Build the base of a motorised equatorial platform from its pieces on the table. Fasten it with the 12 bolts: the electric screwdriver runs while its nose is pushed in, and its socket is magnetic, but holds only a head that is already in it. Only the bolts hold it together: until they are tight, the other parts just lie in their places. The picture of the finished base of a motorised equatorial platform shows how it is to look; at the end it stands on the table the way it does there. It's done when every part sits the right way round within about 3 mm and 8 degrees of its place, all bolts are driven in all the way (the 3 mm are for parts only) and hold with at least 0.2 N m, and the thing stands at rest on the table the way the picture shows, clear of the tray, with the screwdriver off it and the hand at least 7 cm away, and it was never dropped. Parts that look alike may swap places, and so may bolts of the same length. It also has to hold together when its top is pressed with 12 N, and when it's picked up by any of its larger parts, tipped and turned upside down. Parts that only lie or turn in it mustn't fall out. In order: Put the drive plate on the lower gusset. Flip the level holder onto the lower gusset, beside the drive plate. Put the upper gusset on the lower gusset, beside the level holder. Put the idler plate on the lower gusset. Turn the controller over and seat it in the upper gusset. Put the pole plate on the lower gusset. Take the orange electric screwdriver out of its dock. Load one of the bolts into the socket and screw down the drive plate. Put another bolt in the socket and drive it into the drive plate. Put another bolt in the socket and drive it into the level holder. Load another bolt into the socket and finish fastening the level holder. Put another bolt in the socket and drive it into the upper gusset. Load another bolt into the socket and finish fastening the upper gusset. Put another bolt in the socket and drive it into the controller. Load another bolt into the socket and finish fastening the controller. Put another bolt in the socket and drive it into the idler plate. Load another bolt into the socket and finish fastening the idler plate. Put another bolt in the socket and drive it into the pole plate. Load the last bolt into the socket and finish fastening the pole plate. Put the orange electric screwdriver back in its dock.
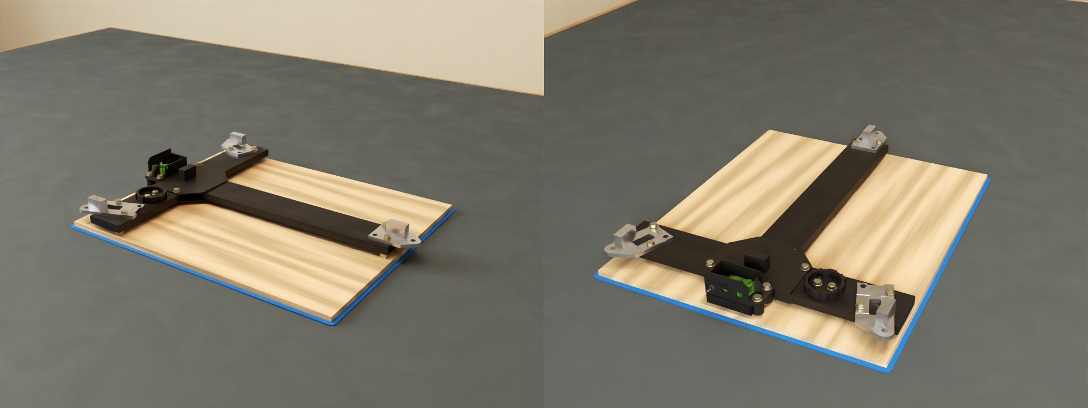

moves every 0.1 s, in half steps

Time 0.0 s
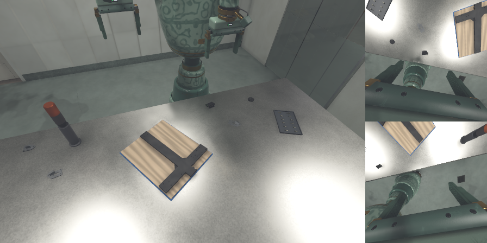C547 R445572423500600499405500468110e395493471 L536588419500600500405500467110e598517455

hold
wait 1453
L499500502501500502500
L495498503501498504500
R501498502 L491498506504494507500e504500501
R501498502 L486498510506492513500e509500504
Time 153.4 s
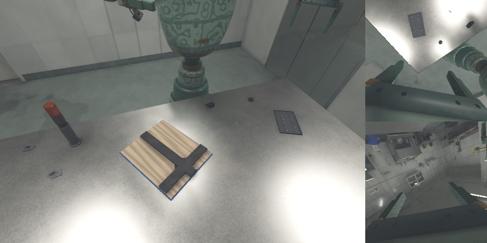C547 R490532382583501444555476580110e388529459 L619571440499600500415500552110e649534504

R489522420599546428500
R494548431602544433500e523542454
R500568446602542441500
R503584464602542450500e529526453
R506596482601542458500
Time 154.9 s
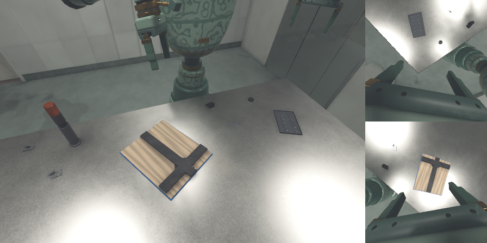C547 R484576385518596478476483404110e410539429 L619571440499600500415500552110e649534504

R484490531529518515500e521488480
R484486527525516516500
R487486520519512516500e519490485
R490484515514508513500
R491488513513506509500
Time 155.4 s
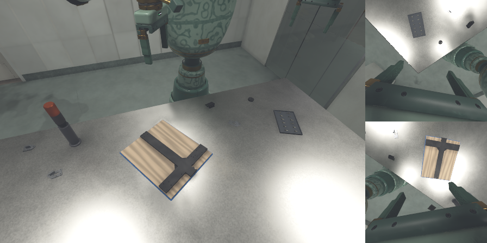C547 R480572391504600495466497406110e415536425 L619571440499600500415500552110e649534504

R492488510508506508500e511494493
R493492506506504507500
R497496503
R499496502502500501500
hold
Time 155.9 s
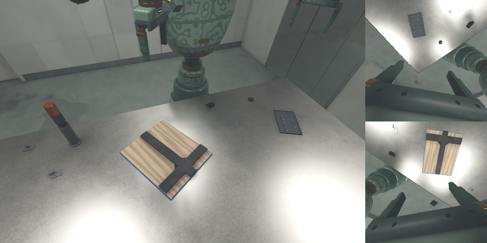C547 R479571392500600500464500407110e416534424 L619571440499600500415500552110e649534504

hold
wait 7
R498504501 L500504500
R500512500 L500512500
R500522500 L498520501
R500530500e497522495 L500530500
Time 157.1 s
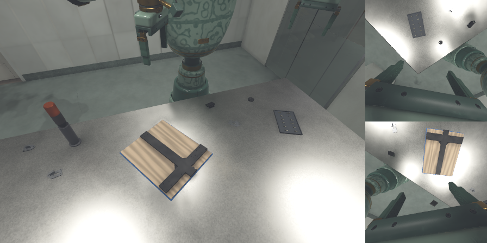C547 R479574392500600500464500407110e416536424 L619575440499600500415500552110e649535504

R500538500e496532493 L500540500
R500546500e495540491 L500546500
R500550500e495544491 L500550500e512538497
R501556502e495552489 L500556500e512542497
R501564502e494560485 L501562502e513556494
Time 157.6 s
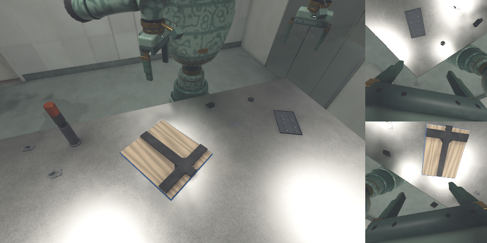C547 R479589392500600500464500407110e415547422 L619590440500600500415500552110e651547504

R500570500e493566483 L500570500e516564491
R500570500e493568481 L500572500e518568489
R498570501e492570477 L500570500502500499500e522570488
R498572501e489572474 L501572502e525572485
R500572500500500500500e488570470 L500570500e527572486
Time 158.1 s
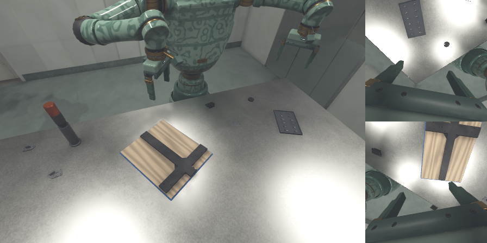C547 R479609391500600500464500407110e415566421 L619610440500600501415499552110e652566503

R501570502e487570466 L499570502e531572485
R498564501e484568463 L499564502e535570482
R498560501e483566461 L499560502e538566481
R499552502e483560459 L501554502e540560481
R499546502e482554457 L501546502498500501500e540554481
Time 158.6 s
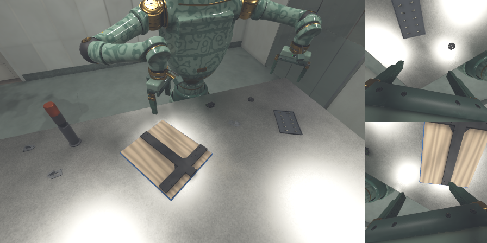C547 R479626391499600500464500407110e414584419 L619627440500600501414499552110e654584502

R499540502e482548457 L501538502e540546481
R499530502e483538459 L501530502e540538479
R499522502e483528461 L499522502e537530482
R499514502e484518465 L499514504498500501500e533520485
R499502502e486508471 Le530508488
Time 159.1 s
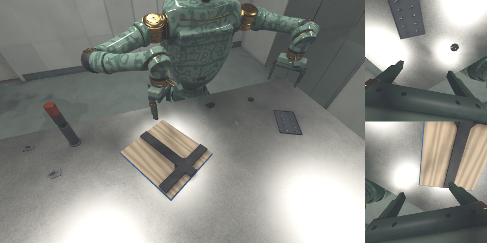C547 R479633392500600500464500407110e413593416 L619634440500600500415500552110e657593501

Re488502478 L501498502e524502489
Re491500484 Le518500489
Re494500487 Le512500493
hold
R501502502500500500500
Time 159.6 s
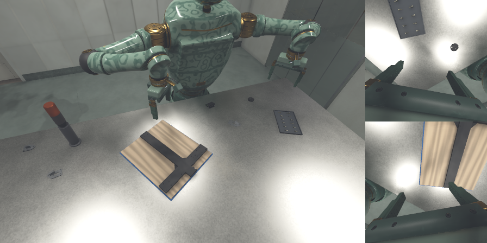C547 R479633392500600500464500407110e412593414 L619633440500600500415500552110e659593500

hold
hold
hold
hold
hold
R498500501
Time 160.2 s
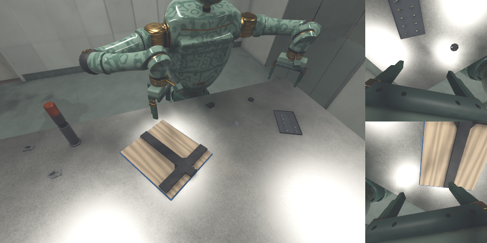C547 R479633392500600500464500407110e412593414 L619633440500600500415500552110e659593500

hold
hold
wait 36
R501500502500500500493
R511500501500502500500
R523500502500504500483
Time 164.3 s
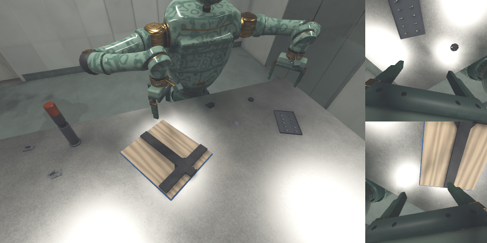C547 R480633392500600500463500407103e412593413 L619633440500600500415500552110e659593500

R544500503500508500500
R565502503500510500480
R580502505500512500500
R589502507500514500481
R593502506499514498500
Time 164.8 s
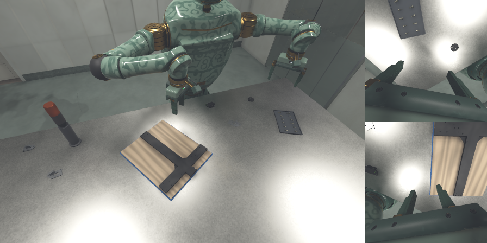C547 R499634393499600500454500411047e428592402 L619633440500600500415500552110e659593500

R591504507498514499487
R589506507499514498500
R586508506499514498492e584504473
R586512506499514498500
R588516505499514498500
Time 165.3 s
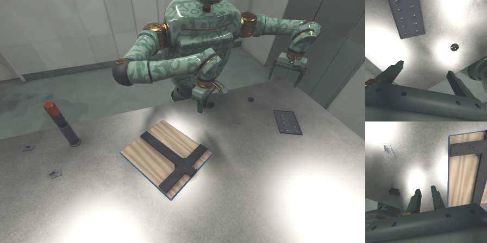C547 R524636394499600500442499418026e451591393 L619633440500600500415500552110e659593500

R586520506499514498500
R585522508499514498500
R585524508499514498500e582518499
R586526506499516498503
R586526506499516498500
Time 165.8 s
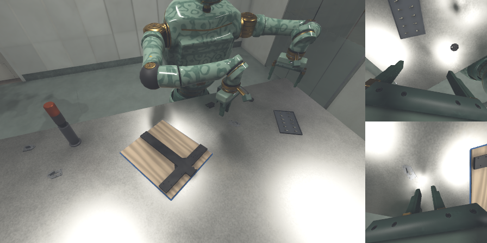C547 R548643396499600500431499427029e475594392 L619634440500600500415500552110e659593499

R585526508498514499495
R573532509498512499500
R560540509499510498500
R538540504499506498500e535536515
R518534499
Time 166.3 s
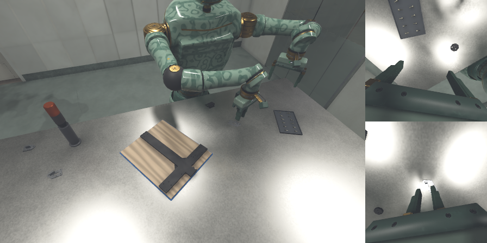C547 R566652398499600500424499435024e493600396 L619634440500600500415500552110e659593500

R504520499
hold
R498500501499500498500
hold
hold
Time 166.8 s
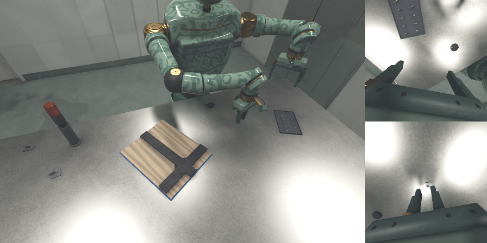C547 R567655397500600499424499435024e493602397 L619633440500600500415500552110e659593500

hold
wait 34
R500500500500500500496
R496504501
R490508503500498500493
R488514503
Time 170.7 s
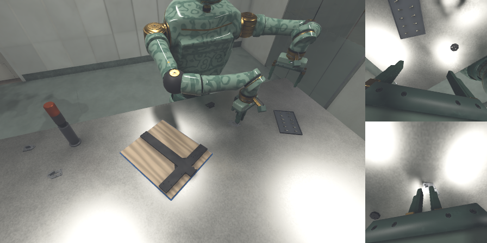C547 R565657397500600499425499434017e492603397 L619633440500600500415500552110e659593500

R491516505
R495516503502500499500
R498516501
R500510500
R500502500498500501503
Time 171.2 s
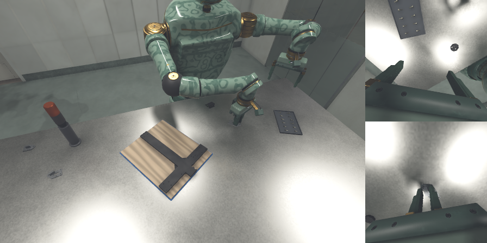C547 R565661398500600500425500434017e491606397 L619634440500600500415500552110e659593500

hold
hold
R499500502500500500480
hold
hold
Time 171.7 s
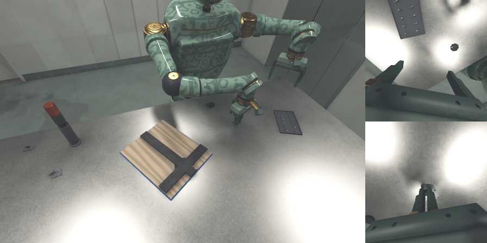C547 R565661398500600500425499434007e491606397 L619633440500600500415500552110e659593500

R500498500
hold
hold
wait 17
R498494501
R499480502
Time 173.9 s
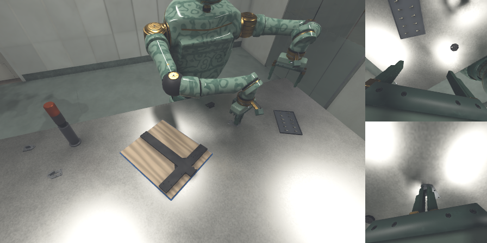C547 R565660398500600500425499434007e491605397 L619634440500600500415500552110e659593500

R498464501
R495448497
R486440487500498500500
R466450468500496500500
R450466451502496499500
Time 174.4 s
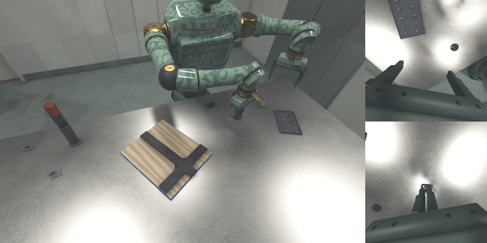C547 R561647394500600499426500433007e487597394 L619633440500600500415500552110e659593500

R439476442502494499500
R437480436500494500500e445500490
R437484434499494502500
R434492433499492502500
R432496431498492501500
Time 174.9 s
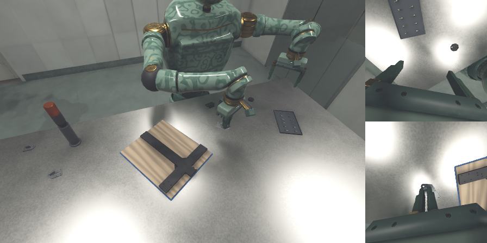C547 R543643376500600500430500429007e472596392 L619634440500600500415500552110e659593500

R433502435500494500500
R435506435500494500500
R442514439498494501500
R455528454498496501500
R470538473
